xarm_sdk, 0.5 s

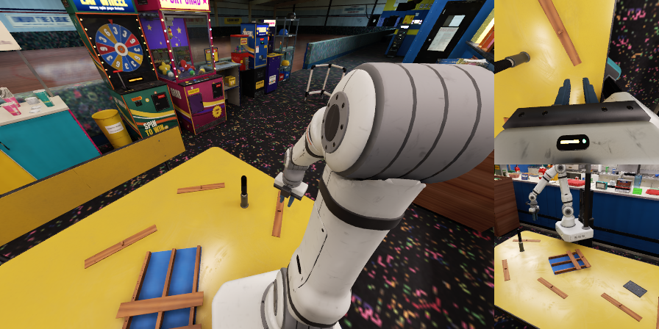R 373 -100 251, 0 0 -100, -75 -67 0, 24. Base. Head -11 41. Camera 6 132 804, 74 -14 -66, -19 -98 0
arm.set_servo_cartesian([373.2, -100.4, 251.5, -179.7, 0.1, -48.2])
arm.set_gripper_position(183)
base.move(0.0, 0.0, 0.0)
head.move(-11.1, 41.1)

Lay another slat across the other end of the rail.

arm.set_servo_cartesian([370.1, -110.8, 251.3, -179.8, 0.1, -49.9])
base.move(0.1, -0.1, 0.1)
